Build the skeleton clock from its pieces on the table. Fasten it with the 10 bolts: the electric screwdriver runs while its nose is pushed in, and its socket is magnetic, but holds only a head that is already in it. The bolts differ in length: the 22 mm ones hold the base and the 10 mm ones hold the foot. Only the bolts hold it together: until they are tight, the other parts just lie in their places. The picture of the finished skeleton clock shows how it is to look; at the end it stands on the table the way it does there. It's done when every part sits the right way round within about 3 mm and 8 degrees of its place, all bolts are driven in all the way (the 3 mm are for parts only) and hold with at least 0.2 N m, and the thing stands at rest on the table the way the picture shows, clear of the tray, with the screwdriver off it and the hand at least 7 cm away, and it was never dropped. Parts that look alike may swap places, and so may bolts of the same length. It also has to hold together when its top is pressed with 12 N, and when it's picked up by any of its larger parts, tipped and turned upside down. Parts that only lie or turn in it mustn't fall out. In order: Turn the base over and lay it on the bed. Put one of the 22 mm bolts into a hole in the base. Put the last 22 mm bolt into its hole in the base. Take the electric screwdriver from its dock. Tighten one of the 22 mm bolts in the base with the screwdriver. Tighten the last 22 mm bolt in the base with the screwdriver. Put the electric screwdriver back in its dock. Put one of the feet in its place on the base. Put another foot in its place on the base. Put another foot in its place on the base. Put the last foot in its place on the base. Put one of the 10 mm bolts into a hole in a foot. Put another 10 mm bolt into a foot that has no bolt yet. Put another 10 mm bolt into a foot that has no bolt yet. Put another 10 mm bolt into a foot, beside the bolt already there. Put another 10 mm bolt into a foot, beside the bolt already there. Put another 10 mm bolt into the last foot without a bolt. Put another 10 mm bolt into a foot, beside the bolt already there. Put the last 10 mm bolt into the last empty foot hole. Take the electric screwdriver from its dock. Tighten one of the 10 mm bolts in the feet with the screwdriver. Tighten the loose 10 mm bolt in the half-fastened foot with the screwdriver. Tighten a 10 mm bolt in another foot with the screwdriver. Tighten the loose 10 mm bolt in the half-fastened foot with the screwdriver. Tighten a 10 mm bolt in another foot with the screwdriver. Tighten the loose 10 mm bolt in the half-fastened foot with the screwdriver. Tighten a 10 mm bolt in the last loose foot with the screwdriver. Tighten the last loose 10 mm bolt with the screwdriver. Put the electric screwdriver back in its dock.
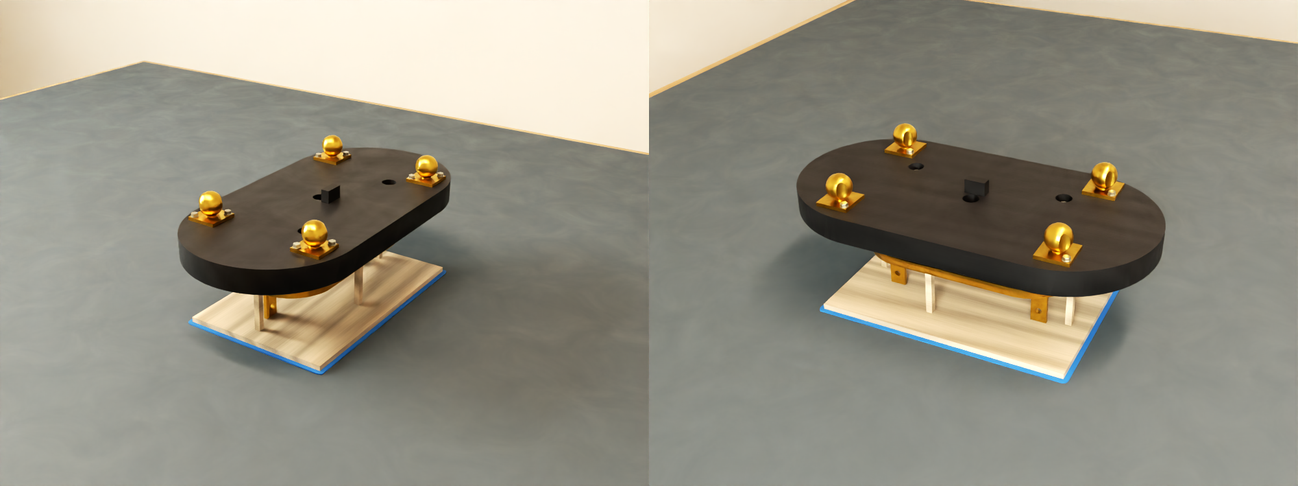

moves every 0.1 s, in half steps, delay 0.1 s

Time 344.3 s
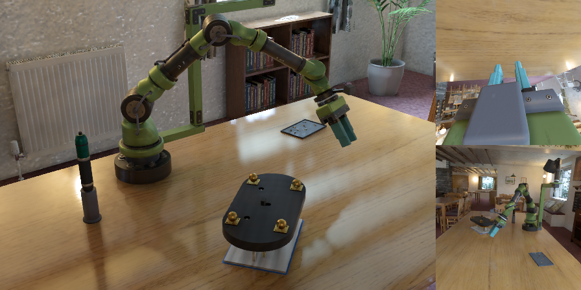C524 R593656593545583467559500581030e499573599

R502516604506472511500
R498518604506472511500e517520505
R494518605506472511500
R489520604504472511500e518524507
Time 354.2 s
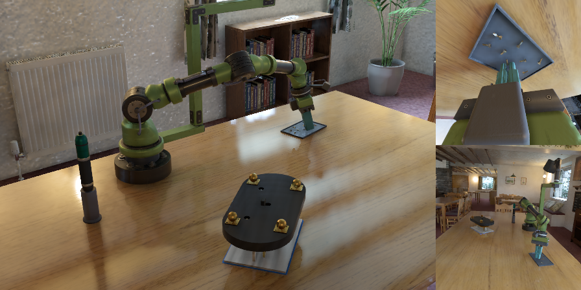C524 R578677671526596503490500599006e514603611

R499480472501500496500
R497476454502498491500
R498472435502498489500
R495470420504498487500
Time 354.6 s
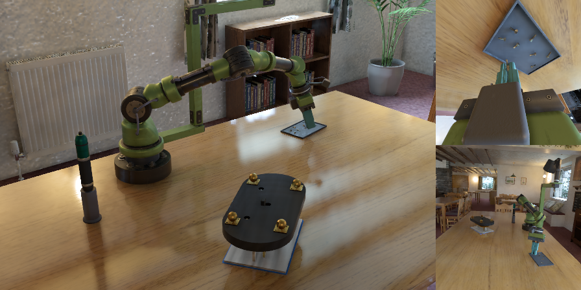C524 R578672663531595504489499599006e513597604

R489470410503498485500e470452406
R484470405503498483500
R480470404503496483500
R476470405503498485500
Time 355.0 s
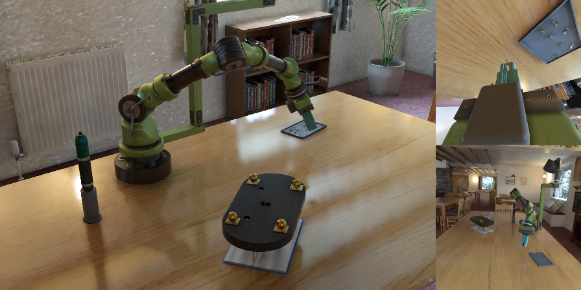C524 R575665643543590508487498599006e507586585

R474468407505498485500
R474466409505498485500e431464428
R472466410503498485500
R469466410503498483500
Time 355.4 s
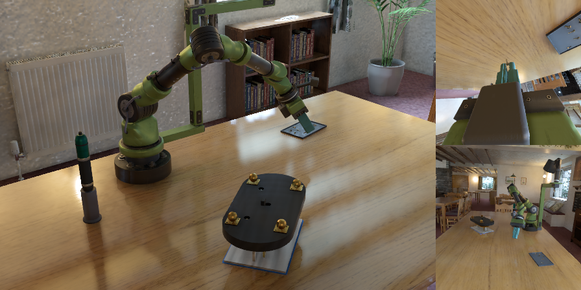C524 R570658622553584512485496599006e492576567

R464466409505498483500e409470442
R462468408505498483500
R460470408505498483500
R458472410505498483500e400492456
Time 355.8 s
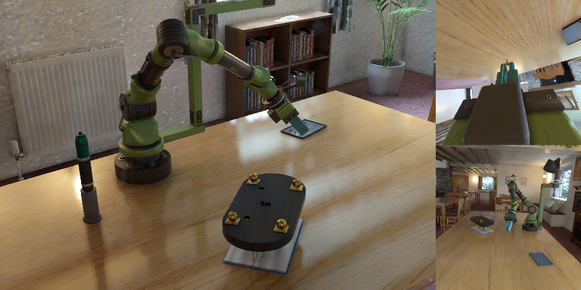C524 R561650602564576515482495598006e472569555

R459474412504496481500
R457478415506496478500
R453478415506498478500
R451478414506498478500
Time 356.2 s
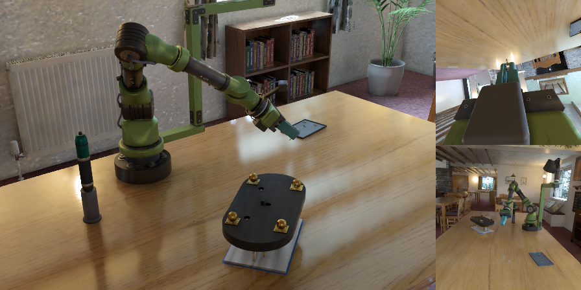C524 R551645583574564520479494597006e450569546

R448478412504496479500
R449478414506494477500
R448478418505494475500e430500518
R446482423507494474500e453494521
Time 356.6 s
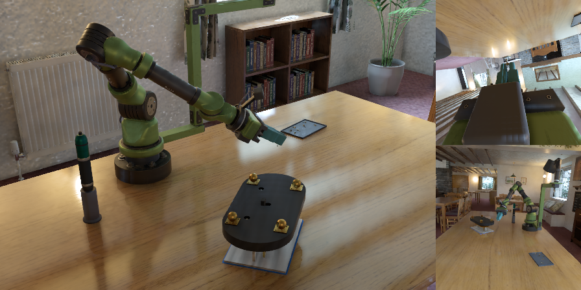C524 R540640565583550525474494596006e429569547

R446484423507494474500e485480527
R446484421507492470500e494492511
R444490423507488464500e490524478
R447502427509484460500e488552447
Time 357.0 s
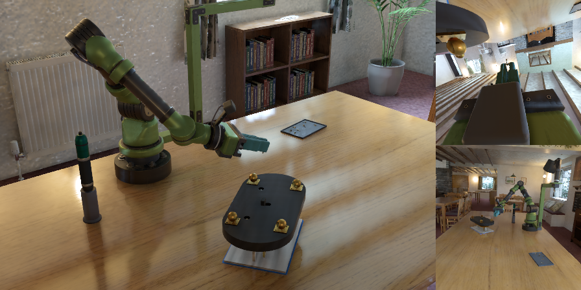C524 R527637547590530532467495594006e422567551

R455512435507484462500e494568436
R464522448505484464500e502572438
R474528462505486471500e510566447
R485530476504490479500e516554458
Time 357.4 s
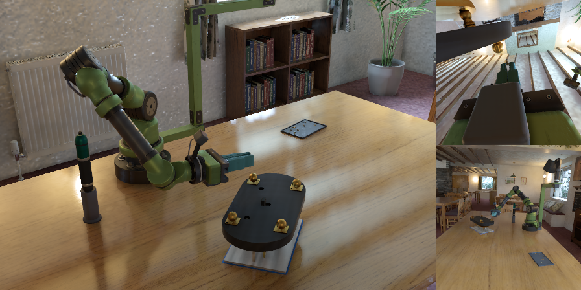C524 R518640534590502544456501590006e421580539

R493526487502494487500
R497522496
R500516500500498498500
R500510500
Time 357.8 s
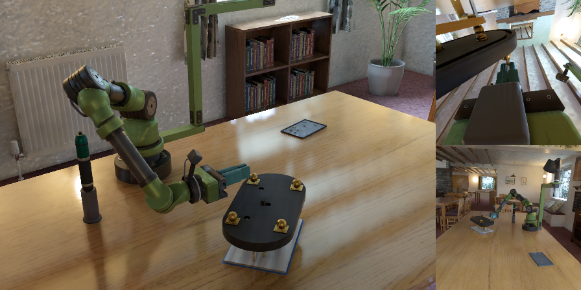C524 R516645531588494548452504588006e423590532

R500504500
hold
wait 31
R502502500
R502504498500502502500
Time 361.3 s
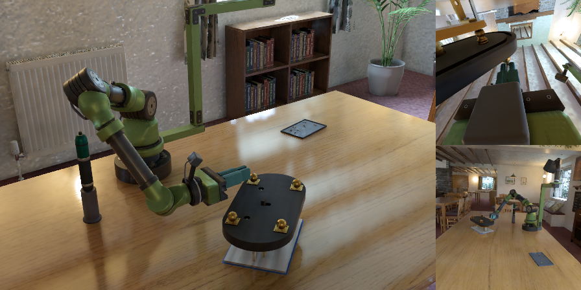C524 R516646531587494548452504588006e423591531

R502504498
R502504498500500502500
R504506497500500502500
R502506500
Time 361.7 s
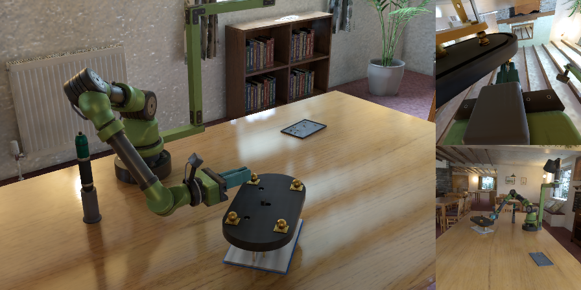C524 R516647531588495548453503588006e423591531

R500506500
hold
hold
hold
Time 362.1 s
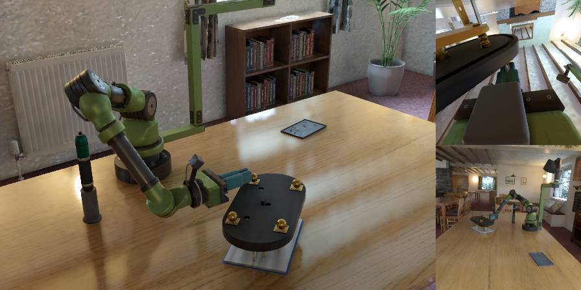C524 R517648531588495547453503588006e424592531

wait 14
R500500500
R500498502
hold
R500498500
R500500498
R500502500
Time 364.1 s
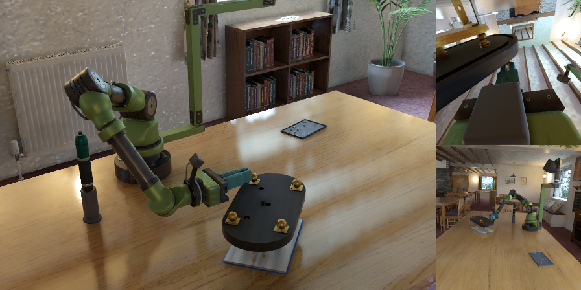C524 R517647531588495547453503588006e424591531

R498506500
hold
hold
hold
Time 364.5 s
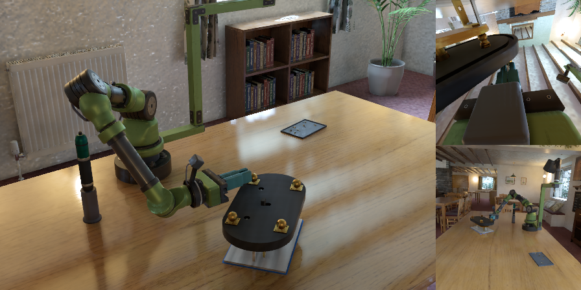C524 R517648531588495547453503588006e424592531

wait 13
R500500500
R500498500
hold
hold
R500502500
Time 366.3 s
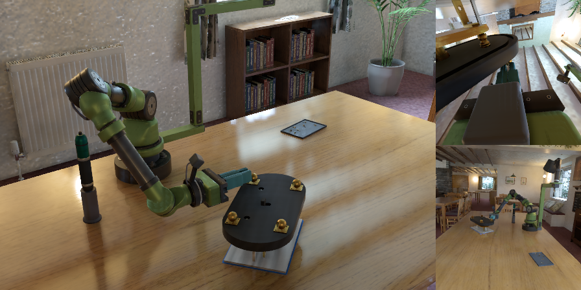C524 R517647531588495547453503588006e424591531

R500504500
R500504500
R500504500
hold
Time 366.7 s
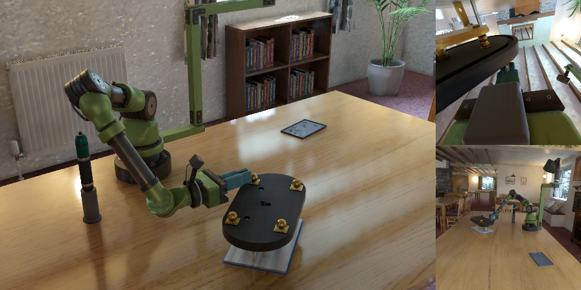C524 R517648531588495547453503588006e424591531

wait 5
R500502500
R500504500500500500514
R500504500500500500506
hold
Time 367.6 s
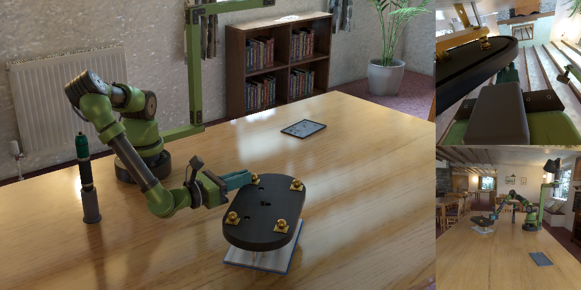C524 R517649531588495547453503588006e424592530

hold
hold
hold
hold
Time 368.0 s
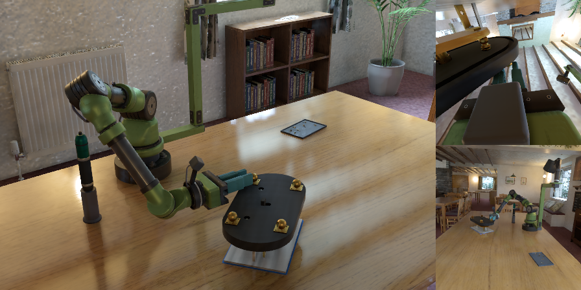C524 R517649531588495547453503588012e424592530

hold
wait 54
R500496498
R498492498
R498488500
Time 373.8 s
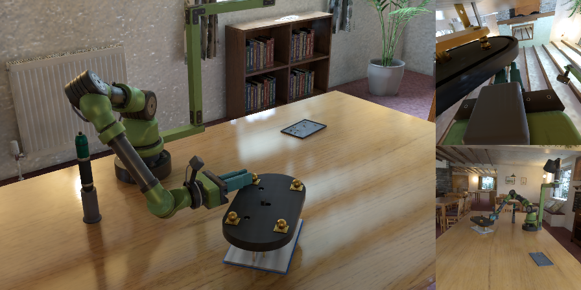C524 R517648531588495547453503588012e424592530

R500484502
R507474505498498502500
R516466511499496504518
R530462521499494504500
